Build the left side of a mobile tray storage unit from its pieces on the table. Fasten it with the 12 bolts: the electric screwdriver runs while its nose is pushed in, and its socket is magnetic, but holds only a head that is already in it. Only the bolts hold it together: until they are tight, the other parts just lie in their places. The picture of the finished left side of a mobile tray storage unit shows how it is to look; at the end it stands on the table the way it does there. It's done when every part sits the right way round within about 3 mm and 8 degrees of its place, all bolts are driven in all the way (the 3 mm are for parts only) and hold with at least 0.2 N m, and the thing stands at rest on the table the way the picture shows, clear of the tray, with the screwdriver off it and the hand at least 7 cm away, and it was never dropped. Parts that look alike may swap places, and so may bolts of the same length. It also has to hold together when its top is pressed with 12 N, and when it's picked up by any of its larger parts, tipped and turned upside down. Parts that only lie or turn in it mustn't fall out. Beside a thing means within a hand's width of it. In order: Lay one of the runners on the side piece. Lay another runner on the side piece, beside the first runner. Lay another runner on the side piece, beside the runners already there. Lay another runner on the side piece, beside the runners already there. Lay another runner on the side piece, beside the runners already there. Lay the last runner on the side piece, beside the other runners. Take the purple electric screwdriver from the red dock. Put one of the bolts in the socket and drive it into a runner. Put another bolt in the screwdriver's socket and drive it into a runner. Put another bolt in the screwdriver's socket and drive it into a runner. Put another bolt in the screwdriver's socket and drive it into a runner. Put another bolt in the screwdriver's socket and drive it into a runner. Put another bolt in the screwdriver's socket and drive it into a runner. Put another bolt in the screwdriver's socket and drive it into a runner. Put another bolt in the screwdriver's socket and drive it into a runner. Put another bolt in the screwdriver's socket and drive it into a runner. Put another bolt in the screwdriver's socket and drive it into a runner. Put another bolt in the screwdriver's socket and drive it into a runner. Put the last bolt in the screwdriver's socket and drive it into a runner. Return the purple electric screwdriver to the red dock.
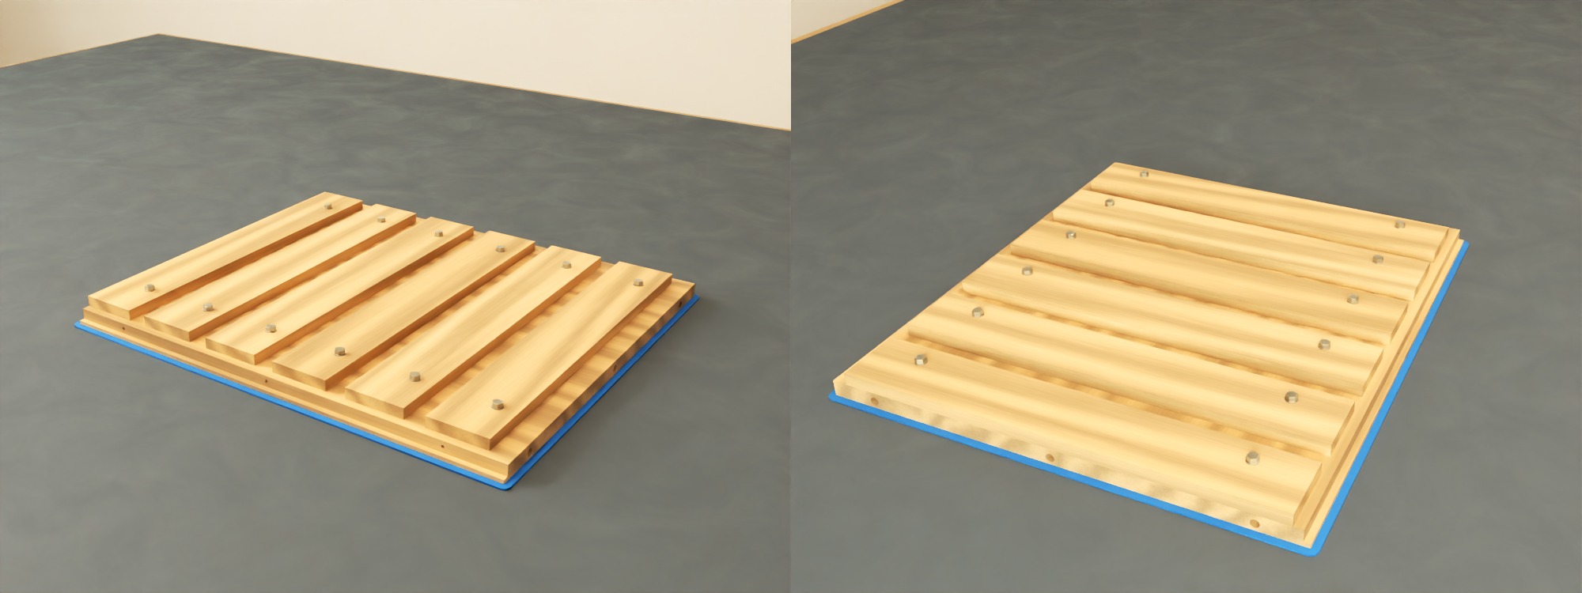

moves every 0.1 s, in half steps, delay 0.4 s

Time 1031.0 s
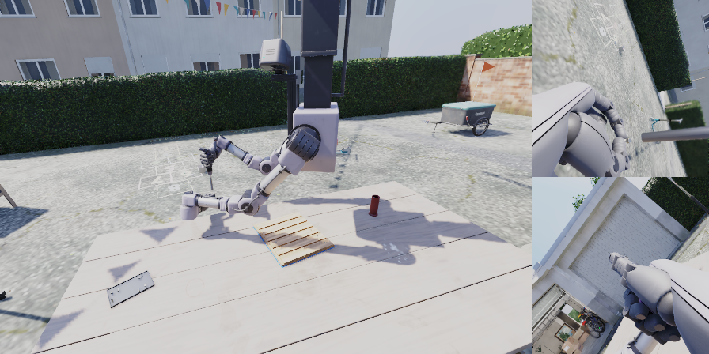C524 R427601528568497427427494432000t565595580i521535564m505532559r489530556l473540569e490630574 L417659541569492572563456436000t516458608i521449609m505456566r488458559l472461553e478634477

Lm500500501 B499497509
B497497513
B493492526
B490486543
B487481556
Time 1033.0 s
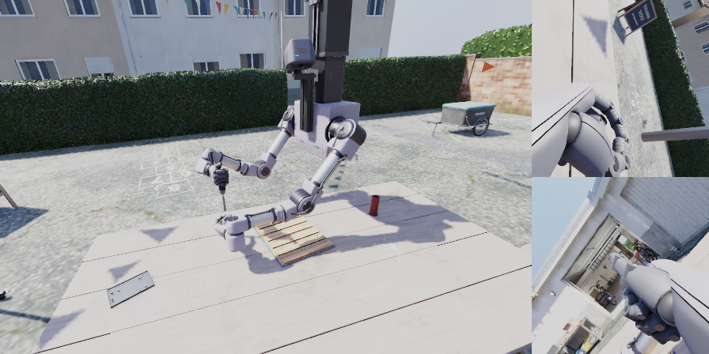C524 R459601487598497479479494402000t565595580i521535564m505532559r489530556l473540569e484630560 L443658491514492599588456484000t516458608i521449610m505456565r488458558l472461552e530634474

Lt501496498i500504497 B474486572
Lm500500501r500501500 B473485575
B474486574
B475487570
Lr500500501l500500501 B478488562
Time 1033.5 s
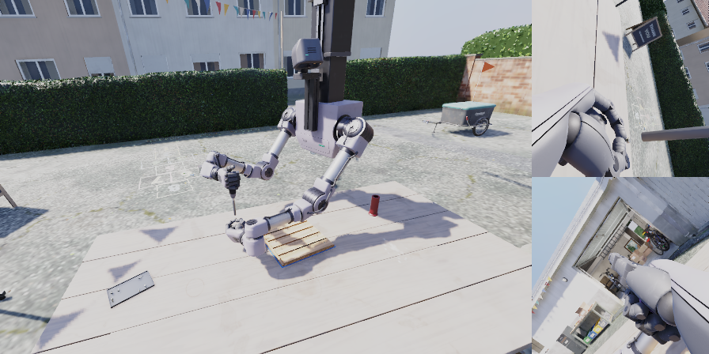C524 R477601477600497497496494400000t565595580i521535564m505532559r489530556l473540569e490630553 L461659478497492600590456499000t516458608i521449610m505456566r488458559l472461553e553634478

B481490553
Li500505497 B487493539
L496498499t501495497m500500499r500499499l500500499 B492496524
Lt501494497i500506496m500500498
Lt501493497r500499498l500500498
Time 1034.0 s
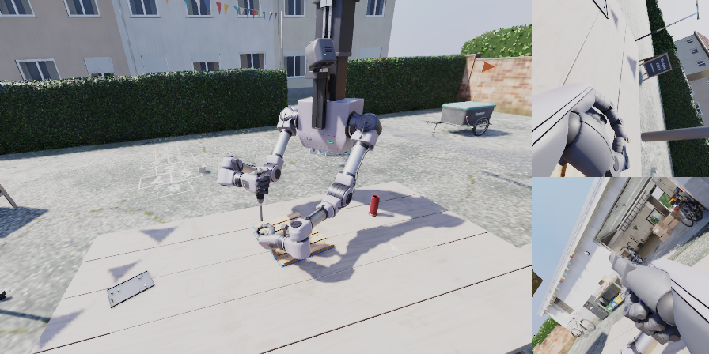C524 R508602470597497523523494403000t565595580i521535564m505532559r489530556l473540569e499630547 L492659467471492595587456523000t516458608i521449610m505456567r488459559l473461554e578634489

Lm500500498r500499498l500499498
Lm500499498
Lt501497498i500504498m500500499
Lm500500501r500501501l500501501
Lm500501502r500501502l500501502
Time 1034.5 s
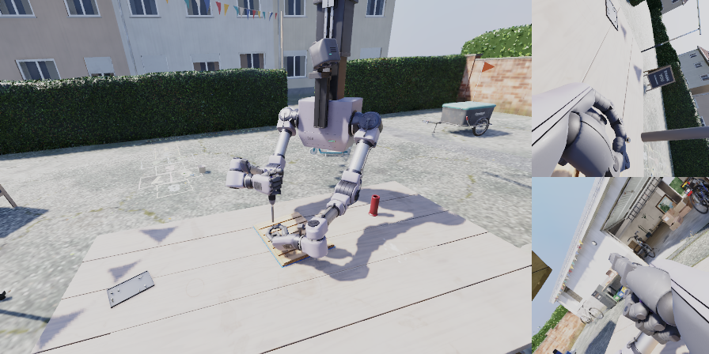C524 R512601469596497527527494404000t565595580i521535564m505532559r489530556l473540569e501630546 L497659465467492594586456526000t515457608i521449609m505456565r488458558l472461552e581634491

Lm500500503
hold
Lm500500501
Ll500500501
hold
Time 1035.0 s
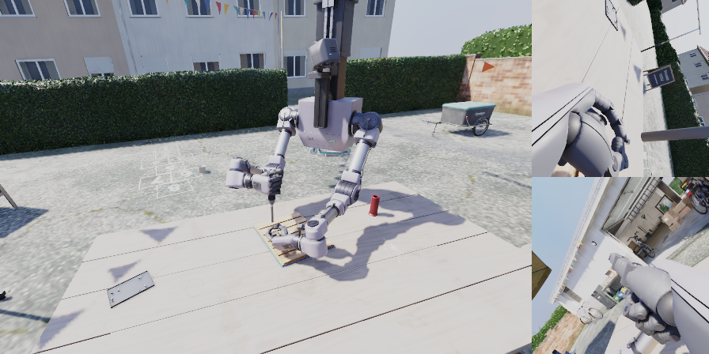C524 R513601469596497527527494404000t565595580i521535564m505532559r489530556l473540569e501630546 L497659466467492594586456526000t515457608i521450609m505456567r488458559l473461554e581634491

Lr500501501
Lt502497498
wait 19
Lt503497498
hold
hold
hold
hold
hold
hold
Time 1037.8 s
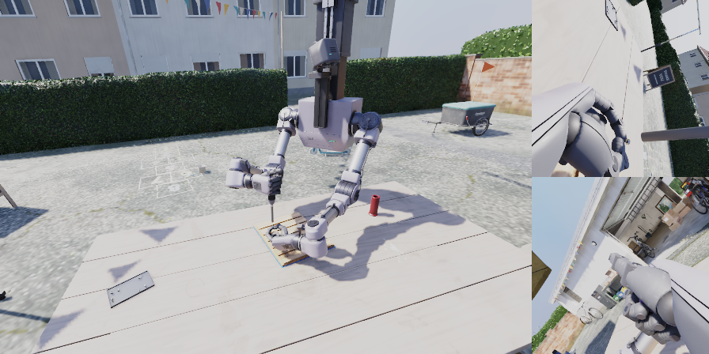C524 R513601469596497527527494404000t565595580i521535564m505532559r489530556l473540569e501630546 L497659466467492594586456526000t515457608i521450609m505456567r488459560l473461554e582634491

hold
L500500500502500499500
L500498500506500493500
L500496500509500490500
L498496500509500488500
L498498500509500488500
L500498498509500490500
L500498498509500490500
L500496498509500488500
L498496500509500488500
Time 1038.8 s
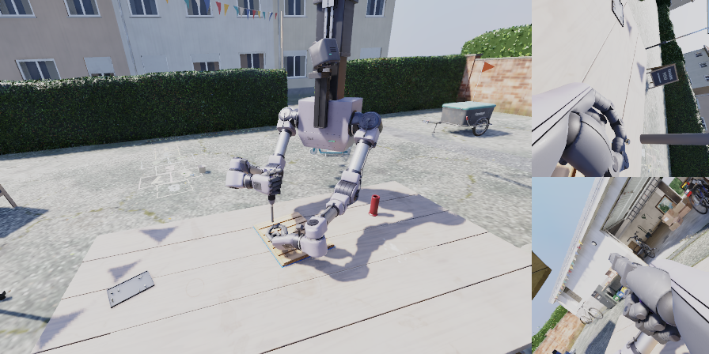C524 R513601469596497527527494404000t565595580i521535564m505532559r489530556l473540569e501630546 L497658466466489593581447523000t515457608i521450609m505456567r488459560l473461554e581634491

L500496500509500488500
L500498500506500491500t503496498
hold
hold
hold
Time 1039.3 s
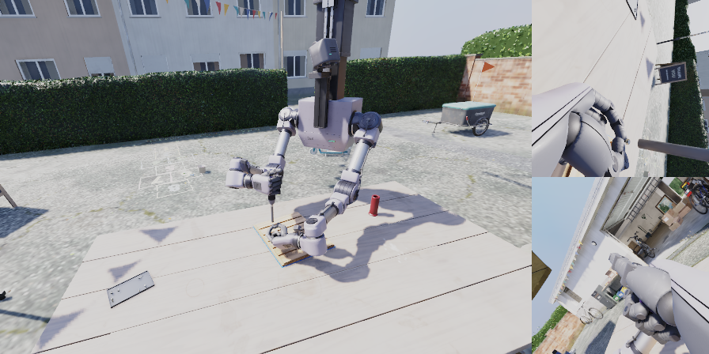C524 R513601469596497527527494404000t565595580i521535564m505532559r489530556l473540569e501630546 L497657465464485592575437519000t515457608i521450609m505456567r488459560l473461554e580633491

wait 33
Lt501497498
L500496500500500498500
L500492500499500498500
L500490500
L500490500
L500490500
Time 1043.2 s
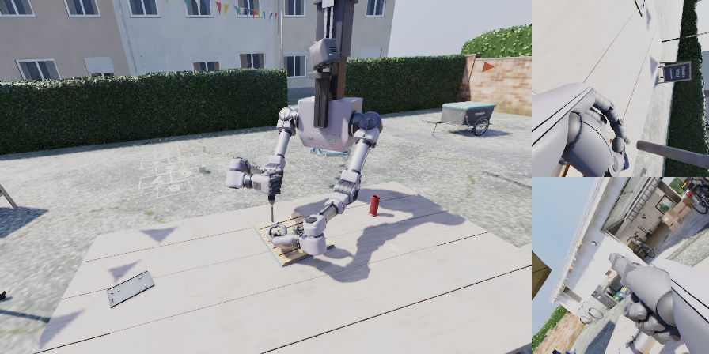C524 R513601469596497527527494404000t565595580i521535564m505532559r489530556l473540569e501630546 L497657465464485592574435518000t515457608i521450609m505456567r488459560l473461554e580633491

L500492500
L500494500
L500496500
L500496500
hold
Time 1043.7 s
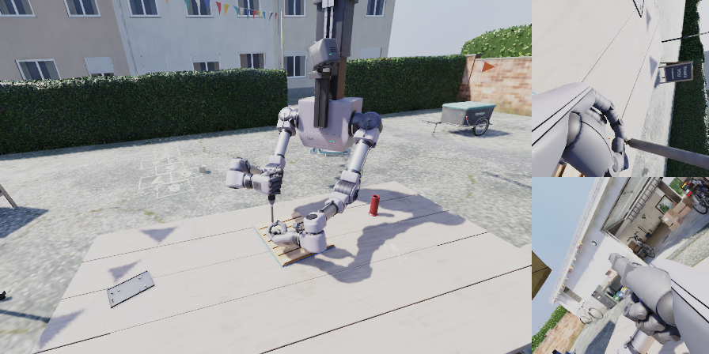C524 R513601469596497527527494404000t565595580i521535564m505532559r489530556l473540569e501630546 L497654465464485592573435518000t515458608i521450609m505456567r488459560l473461554e581634492

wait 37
L500498500
hold
hold
Lt501498499i500502499
Lt500499500i500501500
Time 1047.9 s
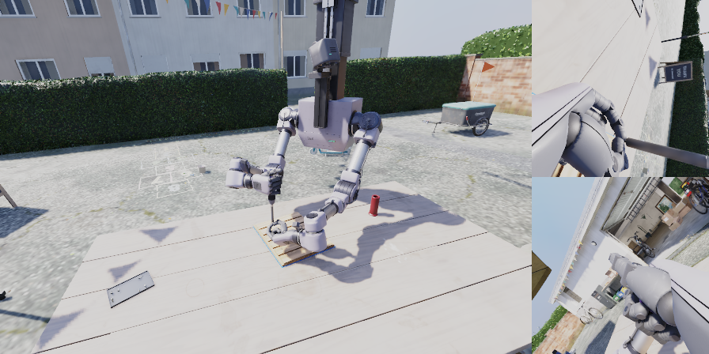C524 R513601469596497527527494404000t565595580i521535564m505532559r489530556l473540569e501630546 L497654465464485592574435518000t515458608i521450609m505456567r488459560l473461554e581634492

Lt500501500i500499500
hold
Lt500502500i500498500
hold
Lt500504500i500496500
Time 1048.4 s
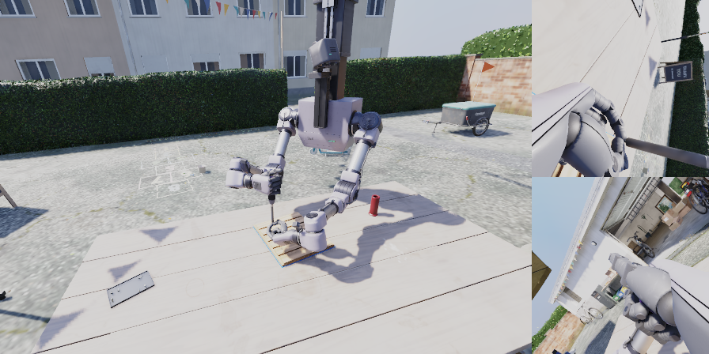C524 R513601469596497527527494404000t565595580i521535564m505532559r489530556l473540569e501630546 L497653465464485592574435518000t514458608i521450609m505456567r488459560l473461554e581634492

Lt501508500i501492500m500500503r500501502l500501502
Lm500501505r500501504l500501503
Lm500500505r500501505l500501504
Lt500501500m500500504r500500504
Lm500500503l500501502
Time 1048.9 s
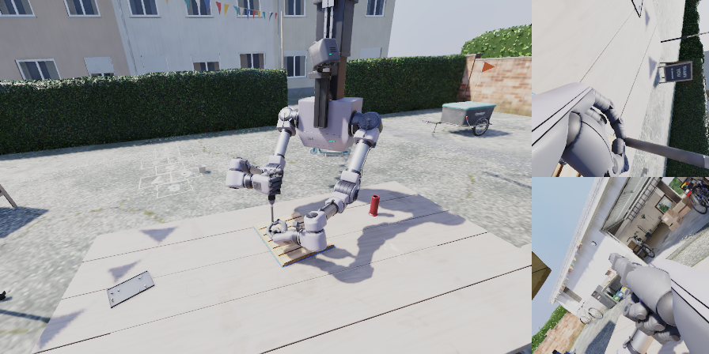C524 R513601469596497527527494404000t565595580i521535564m505532559r489530556l473540569e501630546 L497653465464485592574435518000t514462608i522445609m505456567r489459560l473461555e581634492

hold
L503502497r500500501
L508502492
L516504485498500501500
R500500502 L518504484493498504500
